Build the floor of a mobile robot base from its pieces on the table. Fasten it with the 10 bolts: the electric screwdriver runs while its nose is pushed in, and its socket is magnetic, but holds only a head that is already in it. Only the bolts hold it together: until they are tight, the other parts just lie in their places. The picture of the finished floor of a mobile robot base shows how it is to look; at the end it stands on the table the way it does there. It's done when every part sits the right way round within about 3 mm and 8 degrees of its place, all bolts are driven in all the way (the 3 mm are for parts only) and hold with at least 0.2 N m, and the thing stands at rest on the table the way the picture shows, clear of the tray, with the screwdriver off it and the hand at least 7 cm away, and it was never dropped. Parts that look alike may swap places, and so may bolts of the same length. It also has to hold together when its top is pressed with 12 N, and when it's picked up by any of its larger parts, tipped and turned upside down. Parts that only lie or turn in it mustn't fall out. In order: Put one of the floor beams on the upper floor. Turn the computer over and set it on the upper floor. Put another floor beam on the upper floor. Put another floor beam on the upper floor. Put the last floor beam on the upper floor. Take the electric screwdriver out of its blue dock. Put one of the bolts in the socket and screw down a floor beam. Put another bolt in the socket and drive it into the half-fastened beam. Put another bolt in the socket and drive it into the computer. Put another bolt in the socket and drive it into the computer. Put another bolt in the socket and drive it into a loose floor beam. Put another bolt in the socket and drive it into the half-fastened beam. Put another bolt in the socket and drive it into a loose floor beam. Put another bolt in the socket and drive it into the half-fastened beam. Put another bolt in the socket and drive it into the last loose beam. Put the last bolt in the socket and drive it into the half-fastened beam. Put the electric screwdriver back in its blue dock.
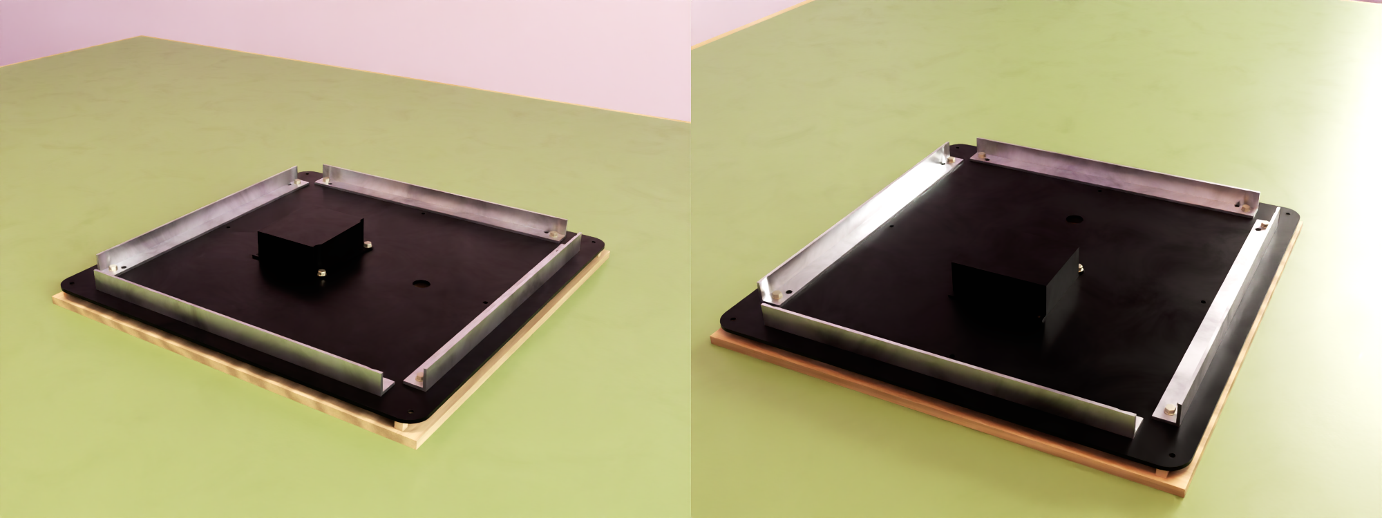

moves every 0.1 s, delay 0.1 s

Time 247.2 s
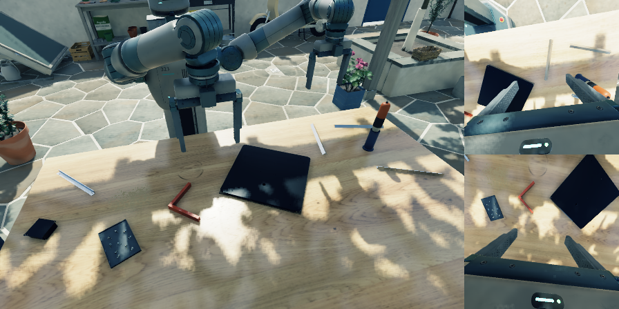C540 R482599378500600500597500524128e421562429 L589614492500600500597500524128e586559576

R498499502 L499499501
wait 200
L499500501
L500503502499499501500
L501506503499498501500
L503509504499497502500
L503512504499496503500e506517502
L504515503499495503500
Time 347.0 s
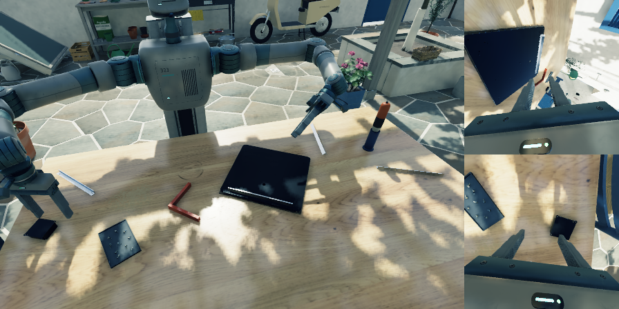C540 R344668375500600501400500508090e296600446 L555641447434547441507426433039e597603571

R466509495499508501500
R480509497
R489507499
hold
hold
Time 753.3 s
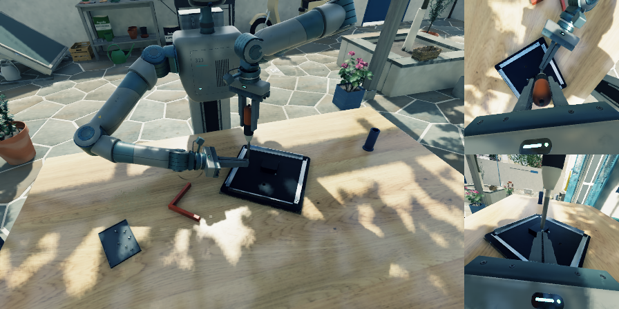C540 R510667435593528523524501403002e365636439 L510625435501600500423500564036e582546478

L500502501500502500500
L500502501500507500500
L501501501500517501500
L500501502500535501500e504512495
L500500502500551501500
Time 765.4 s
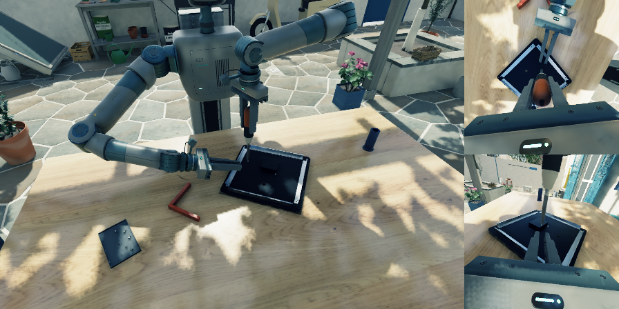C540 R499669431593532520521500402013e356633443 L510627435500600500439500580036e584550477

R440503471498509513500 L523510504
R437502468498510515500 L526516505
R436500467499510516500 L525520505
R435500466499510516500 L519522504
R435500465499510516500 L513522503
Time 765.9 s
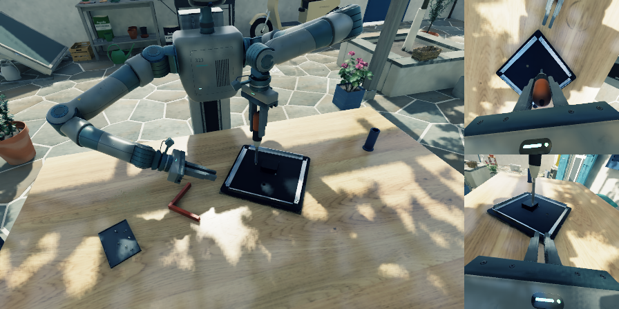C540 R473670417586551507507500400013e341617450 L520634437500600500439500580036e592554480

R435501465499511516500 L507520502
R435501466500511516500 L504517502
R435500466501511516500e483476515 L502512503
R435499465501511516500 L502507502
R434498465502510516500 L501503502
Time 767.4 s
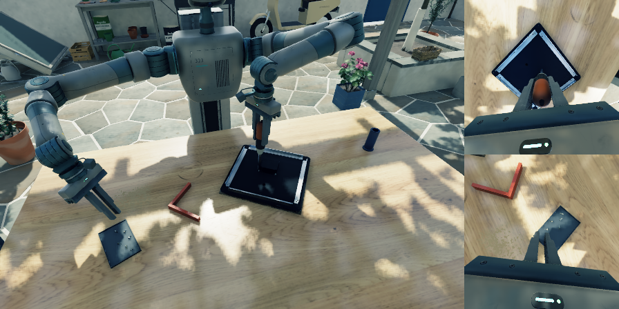C540 R394672375537592486464500407013e330598459 L521642437500600500440500580036e593558480

R483519493
R492516498
R498512500
R500507501500500501500
hold
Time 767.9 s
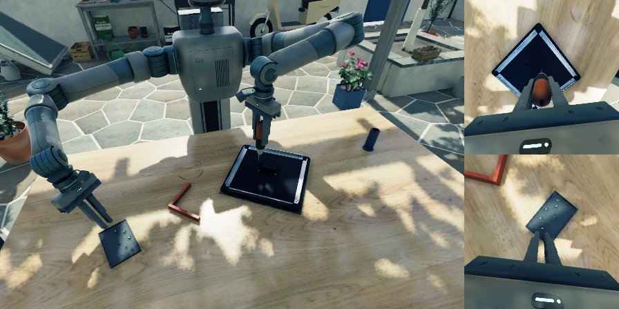C540 R390678373533593486462500408013e331600458 L521642437500600500439500580036e594558480

hold
hold
hold
R501498501
hold
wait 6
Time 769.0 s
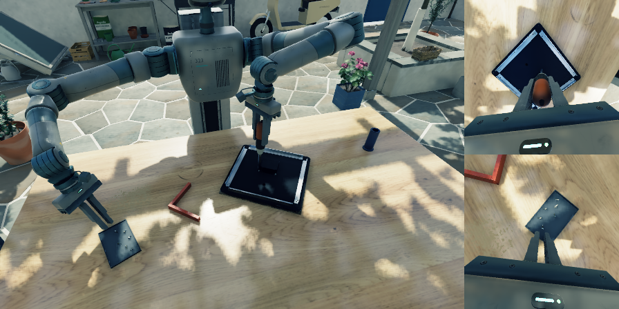C540 R390679373533593486462500408013e331600458 L521642437500600500439500580036e594558480

hold
hold
hold
hold
hold
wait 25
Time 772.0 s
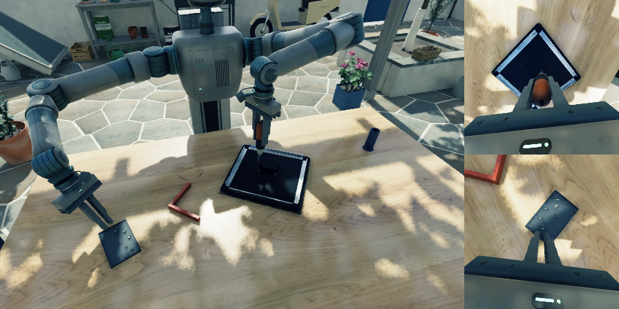C540 R390679373533593486462500408013e331600458 L521642437500600500439500580036e594558480

hold
hold
hold
hold
hold
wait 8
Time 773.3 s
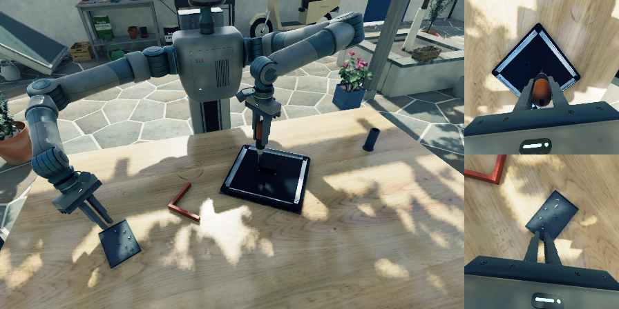C540 R390679373533593486462500408013e331600458 L521642437500600500439500580036e594558480

hold
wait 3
R501499501 L502498502
R503499500 L504498503
R507500499 L505499504
R512501497 L505499504
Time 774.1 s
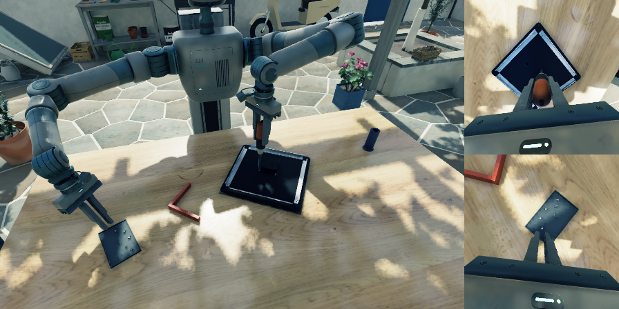C540 R391679373533593486462500408013e331600457 L522642438500600500439500580036e594558480

R515502495500501500500 L504499504
R517504494 L503499503
R517505494 L502500502
R516506495 L501500502
R512506496 L501501502
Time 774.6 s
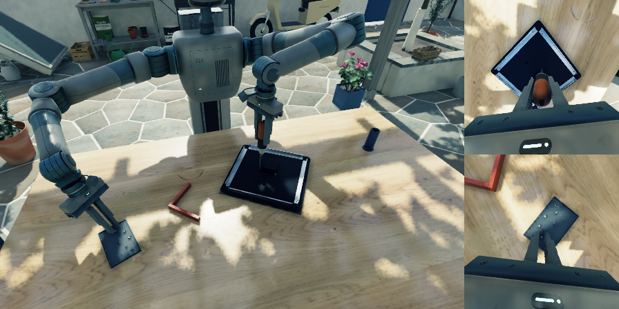C540 R397681370533593486461500408013e335601453 L523642438500600500439500580036e595559481

R508506498 L500501502
R504506500
R502504501 L500500501
R501503501 L500501501
hold
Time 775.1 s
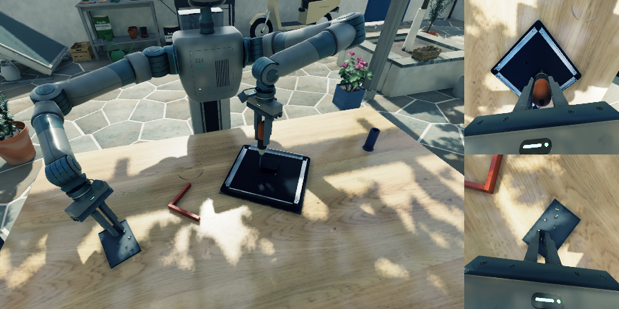C540 R399684370533593486461500408013e336602452 L523643438500600500439500580036e595559481

hold
hold
hold
hold
hold
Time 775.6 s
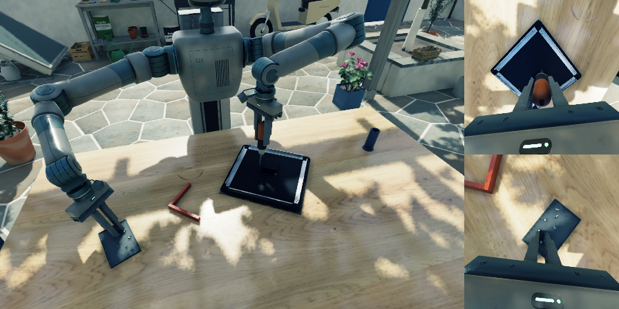C540 R399684369533593486461500408013e336602452 L523643438500600500439500580036e595559481

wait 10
L500500501
L499499501
L499499500
L500499500
L502499499
hold
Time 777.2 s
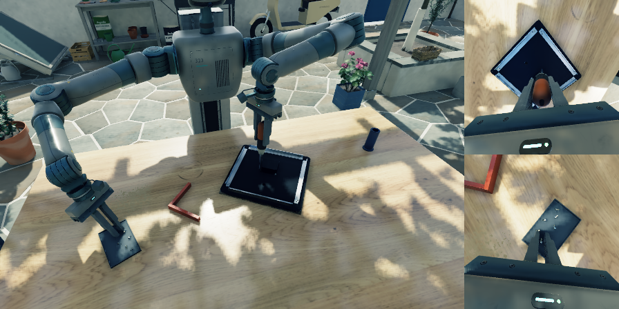C540 R399684369533593486461500408013e336602452 L523643438500600501440500580036e595559480

L503499500
L503499501
L503499502
L503499503
L502498504
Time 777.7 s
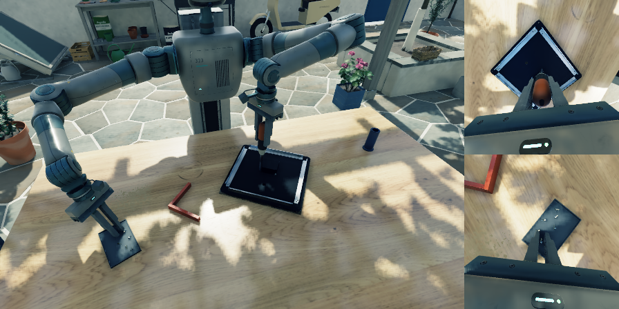C540 R399684369533593486461500408013e336602452 L523643438499600501439499580036e596560481

L502498504
L501498504
L500498504
hold
L499498503
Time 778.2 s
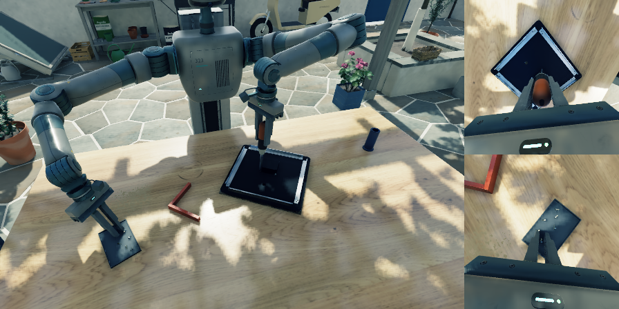C540 R399684369533593486461500408013e336602452 L523643439499600499439500580036e596559481

L498498503501500499500
L498498502
L498498502
L498498501
L499498500
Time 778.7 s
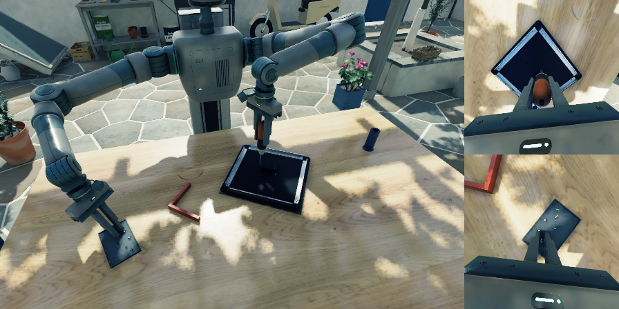C540 R399684369533593486461500408013e336602452 L523643439501600499439501580036e595559481

L500498498
hold
L501498498
L502498499
L503499499
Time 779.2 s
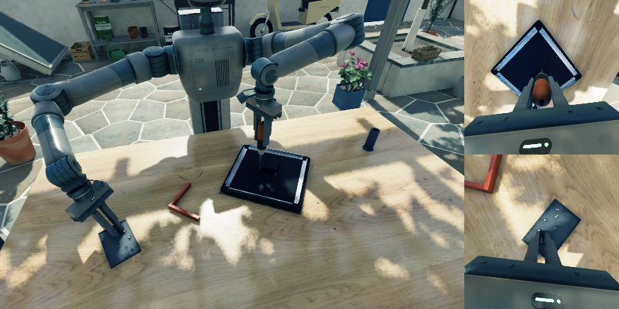C540 R399684369533593486461500408013e336602452 L523643438501600501439500580036e594559480

L504498500
L504498501
L503498502
L501499503
L500499503
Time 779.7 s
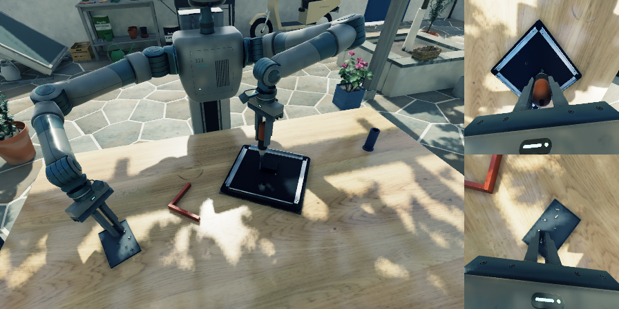C540 R399684369533593486461500408013e336602452 L524643438500600501439499580036e596560481

L500499503
hold
hold
L501498502
hold
hold
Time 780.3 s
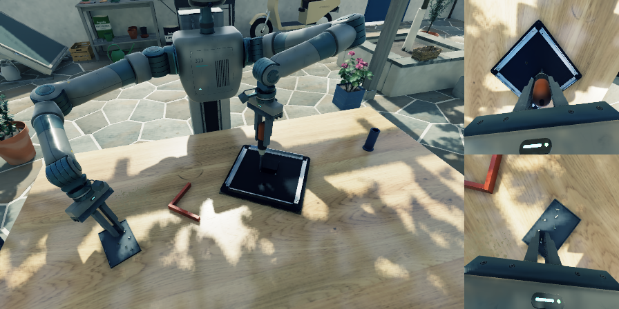C540 R399684369533593486461500408013e336602452 L523643438500600500439500580036e596560481

hold
hold
hold
hold
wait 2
L501498501501500499500
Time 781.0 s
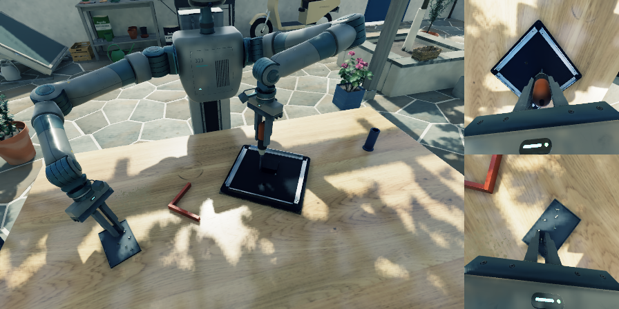C540 R399684369533593486461500408013e336602452 L523643438500600500439500580036e596560481

hold
hold
hold
hold
hold
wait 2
